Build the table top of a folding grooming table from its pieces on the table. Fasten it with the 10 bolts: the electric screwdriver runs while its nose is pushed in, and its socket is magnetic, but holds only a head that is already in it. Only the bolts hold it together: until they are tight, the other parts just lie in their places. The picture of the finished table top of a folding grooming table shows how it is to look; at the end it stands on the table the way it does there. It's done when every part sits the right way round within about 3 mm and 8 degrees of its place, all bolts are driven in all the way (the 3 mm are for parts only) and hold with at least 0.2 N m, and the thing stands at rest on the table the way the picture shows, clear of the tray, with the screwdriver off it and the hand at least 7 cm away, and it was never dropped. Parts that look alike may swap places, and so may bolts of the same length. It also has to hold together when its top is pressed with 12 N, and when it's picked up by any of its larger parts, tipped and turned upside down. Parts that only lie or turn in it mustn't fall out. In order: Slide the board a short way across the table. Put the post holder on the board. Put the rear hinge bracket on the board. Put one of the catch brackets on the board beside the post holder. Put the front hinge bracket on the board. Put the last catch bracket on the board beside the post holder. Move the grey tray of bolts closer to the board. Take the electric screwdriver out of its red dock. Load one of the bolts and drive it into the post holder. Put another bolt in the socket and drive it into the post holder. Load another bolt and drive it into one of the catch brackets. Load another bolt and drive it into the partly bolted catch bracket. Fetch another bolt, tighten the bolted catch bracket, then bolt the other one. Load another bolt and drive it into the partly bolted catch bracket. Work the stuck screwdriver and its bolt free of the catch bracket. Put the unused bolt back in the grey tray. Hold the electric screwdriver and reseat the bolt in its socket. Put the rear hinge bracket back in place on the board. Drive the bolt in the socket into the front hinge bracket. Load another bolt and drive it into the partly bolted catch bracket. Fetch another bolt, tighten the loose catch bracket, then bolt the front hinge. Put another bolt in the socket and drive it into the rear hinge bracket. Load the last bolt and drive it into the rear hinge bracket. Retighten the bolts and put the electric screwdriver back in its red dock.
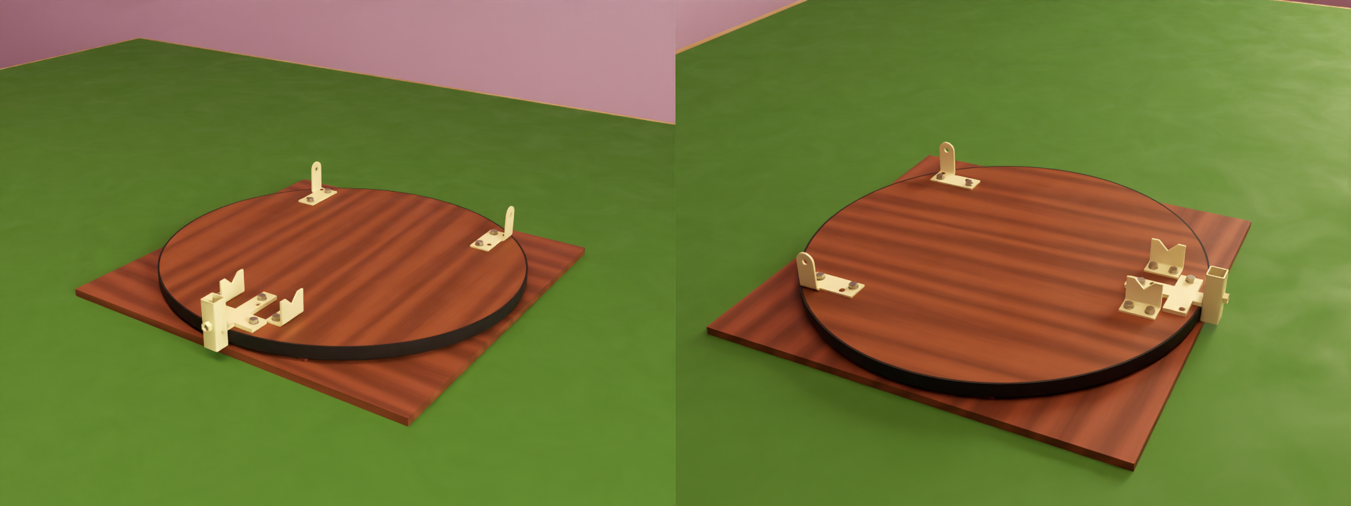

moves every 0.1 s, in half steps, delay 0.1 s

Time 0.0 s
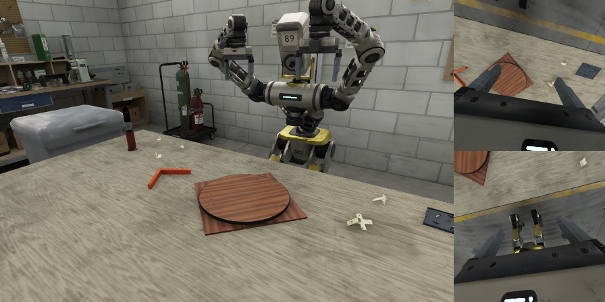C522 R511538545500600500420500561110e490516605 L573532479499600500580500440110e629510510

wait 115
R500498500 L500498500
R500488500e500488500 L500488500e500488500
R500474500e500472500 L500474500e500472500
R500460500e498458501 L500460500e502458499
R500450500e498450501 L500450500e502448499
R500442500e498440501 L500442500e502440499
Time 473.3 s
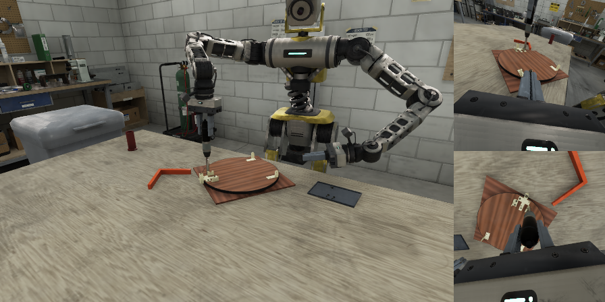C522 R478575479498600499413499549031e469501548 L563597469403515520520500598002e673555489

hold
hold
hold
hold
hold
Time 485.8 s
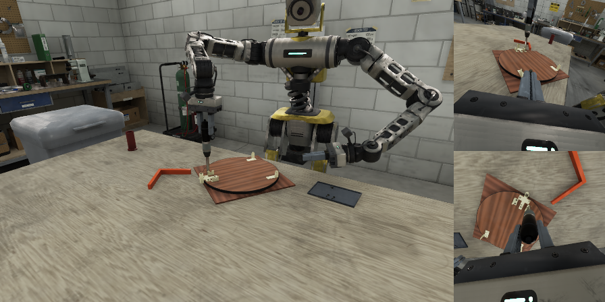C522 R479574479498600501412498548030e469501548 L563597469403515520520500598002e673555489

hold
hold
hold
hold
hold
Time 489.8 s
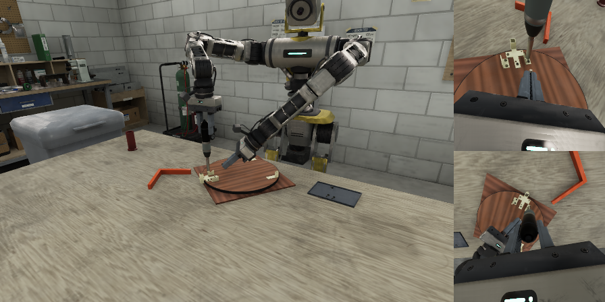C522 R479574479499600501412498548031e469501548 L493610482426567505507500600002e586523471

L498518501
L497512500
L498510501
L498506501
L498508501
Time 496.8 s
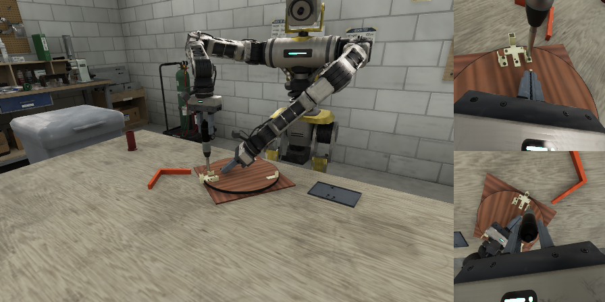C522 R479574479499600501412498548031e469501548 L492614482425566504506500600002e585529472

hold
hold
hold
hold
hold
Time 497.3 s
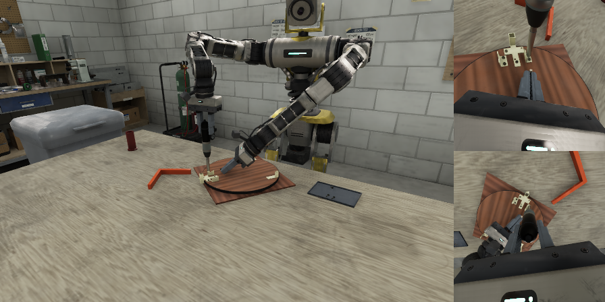C522 R479574480499600501412498547031e469501548 L492614482425566504506500600002e585529472

hold
R500504497
R499502498497502500500
R499500498498502497500
R500498500498500497500
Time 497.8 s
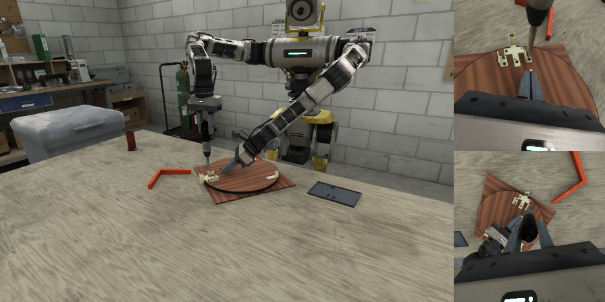C522 R479574479499600501412498548031e469501548 L492614482425566504506500600002e585529472

R500494500
R502492499
R502488499
R502486499 L502520503
R503484498
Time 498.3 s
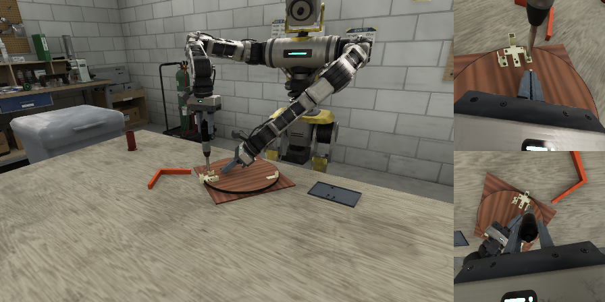C522 R479574480500600501412499548031e469501548 L492614482425566505506500600002e585529472

R503482498
R503480498
R503478498
R502478496
R502478496
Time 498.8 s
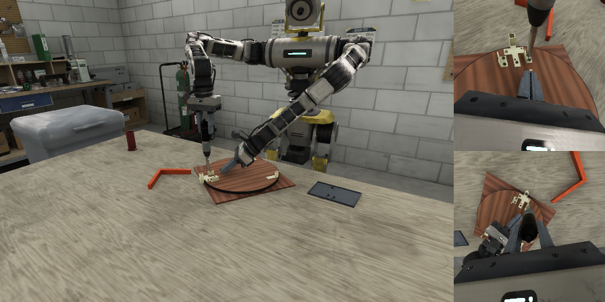C522 R479574480500600501412499548031e469501548 L491614482425566505506500600002e585529472

hold
hold
hold
hold
hold
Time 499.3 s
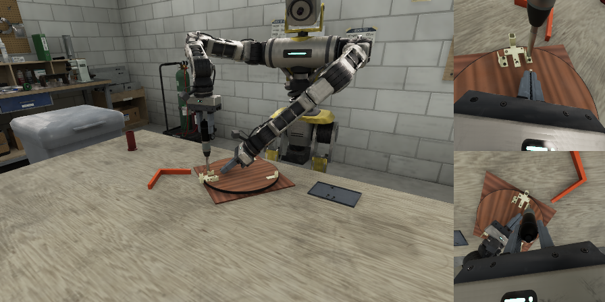C522 R479574480500600502412499548031e469501548 L491614482425565505506500600002e585529472

hold
hold
hold
hold
hold
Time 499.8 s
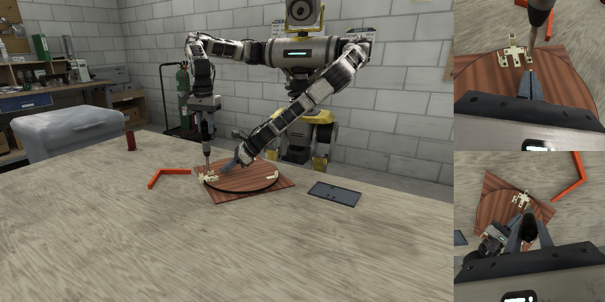C522 R479574480500600503412499548031e469501548 L491614482425565505506500600002e586529472

hold
hold
hold
hold
hold
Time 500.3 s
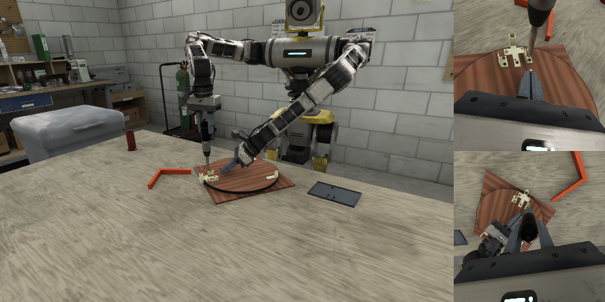C522 R479574480500600503412499548031e469501548 L491614482425565505506500600002e586529472

hold
hold
hold
hold
hold
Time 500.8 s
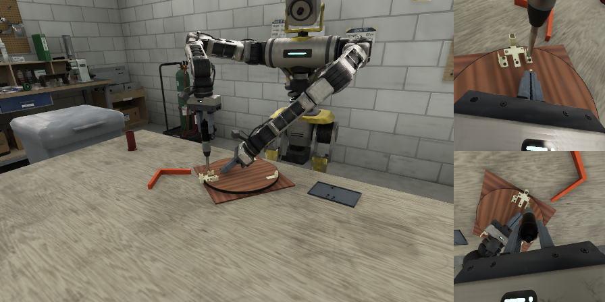C522 R479574480500600503412499548031e469501548 L491614482425565505506500600002e585529472

hold
hold
hold
hold
hold
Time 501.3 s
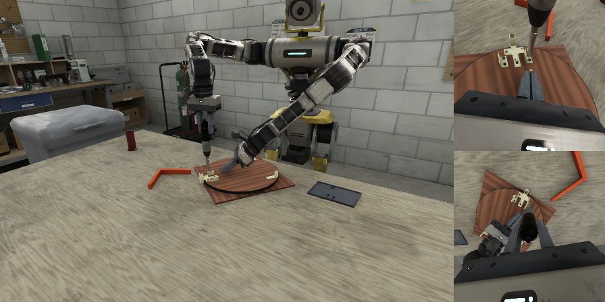C522 R479574480500600504412499548031e469501548 L491614482425565505506500600002e585529472

hold
hold
hold
hold
hold
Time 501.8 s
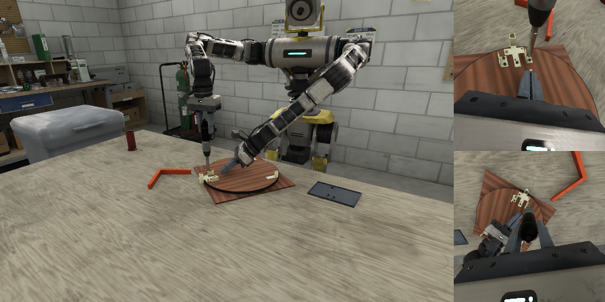C522 R479574480501600504412499548031e469501548 L491614482425565505506500600002e585529472

hold
hold
hold
hold
hold
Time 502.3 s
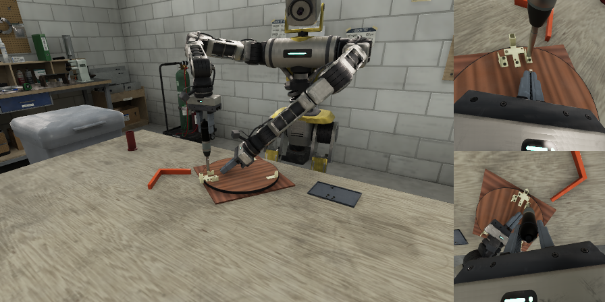C522 R479574480501600504412499548031e469501548 L491614482424565505506500600002e585529472

hold
hold
hold
hold
hold
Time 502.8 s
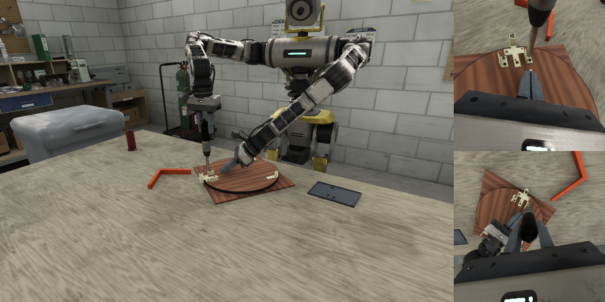C522 R479574480501600504412499548031e469501548 L491614482424565505506500600002e586529472

hold
hold
hold
hold
hold
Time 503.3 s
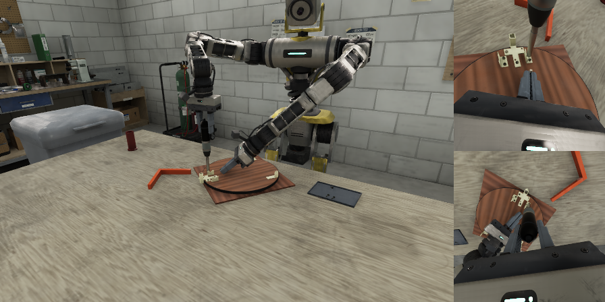C522 R479574480501600504412499548031e469501548 L491614482424565504506500600002e585529472

hold
hold
hold
hold
hold
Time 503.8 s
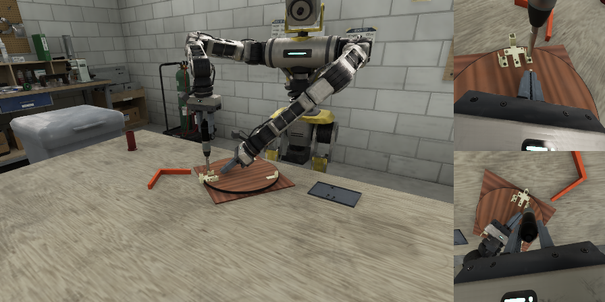C522 R479573480501600504412499548031e469501548 L491614482424565505506500600002e585529472

hold
hold
hold
hold
hold
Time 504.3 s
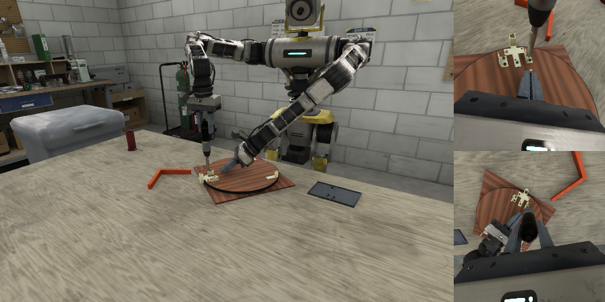C522 R479573480501600504412499548031e469501548 L491614482424565505506500600002e585529472

hold
hold
hold
hold
hold
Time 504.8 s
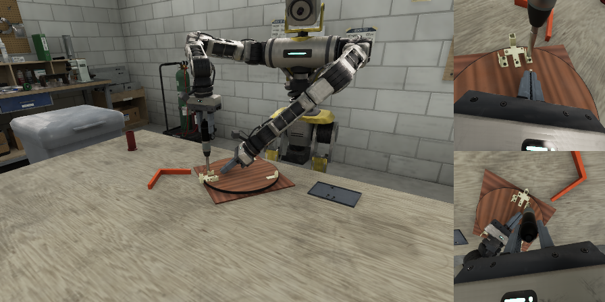C522 R479573480501600504412499548031e469501548 L491614482424565505506500600002e585529472

hold
hold
hold
hold
hold
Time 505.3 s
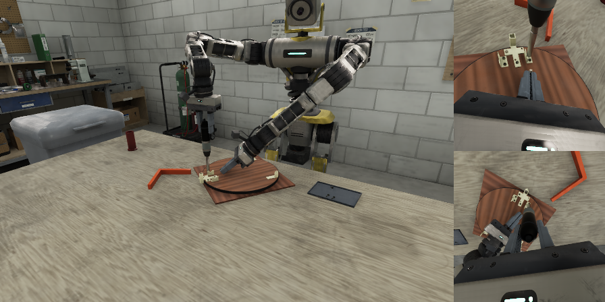C522 R479573480501600504412499548031e469501548 L491614482424565505506500600002e585529472

hold
hold
hold
hold
hold
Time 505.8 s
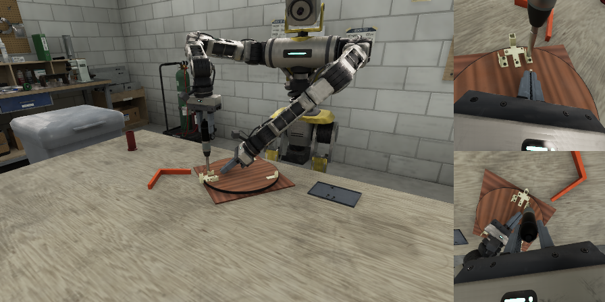C522 R479573480501600504412499548031e469501548 L491614482424565504506500600002e585529472

hold
hold
hold
hold
hold
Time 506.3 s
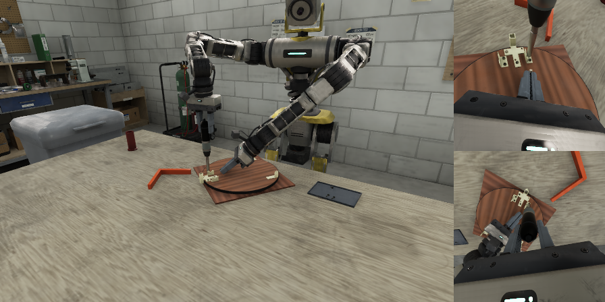C522 R479573480501600504412499548031e469501548 L491614482424565505506500600002e585529472

hold
hold
hold
hold
hold
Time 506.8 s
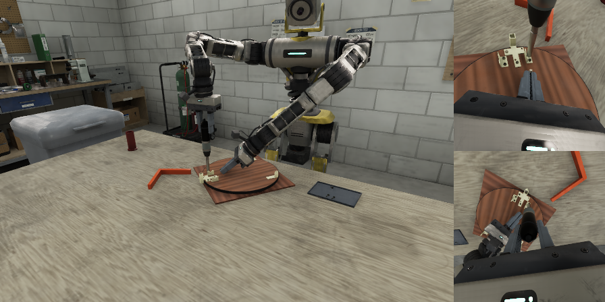C522 R479573480501600504412499548031e469501548 L491614482424565504506500600002e585529472

hold
hold
hold
hold
hold
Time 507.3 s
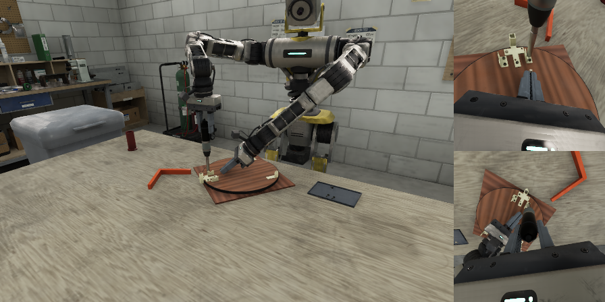C522 R479573480501600504412499548031e469501548 L491614482424565504506500600002e585529472

hold
hold
hold
hold
hold
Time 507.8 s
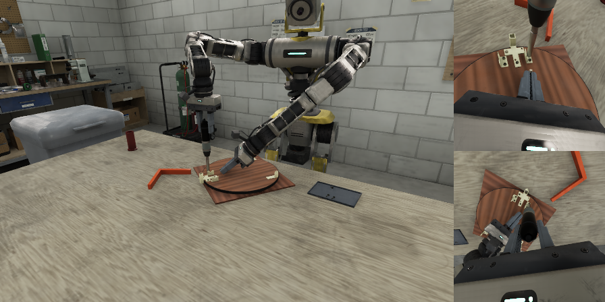C522 R479573480501600504412499548031e469501548 L491614482424565505506500600002e586529472

R501480494
hold
R500482497490500500500
R499482498
R499482498490500500500
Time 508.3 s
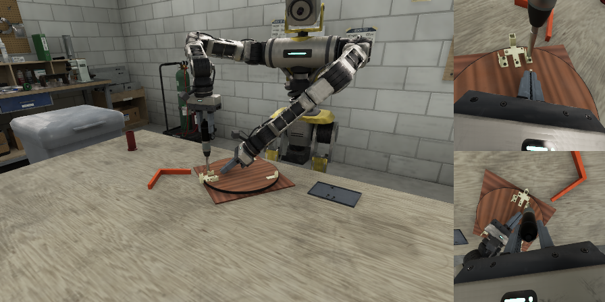C522 R479573481501600503412499548031e469501548 L491614482424565505506500600002e586529472

hold
R499482498488500501500
R499482498487500499500
R499482498
R502482499
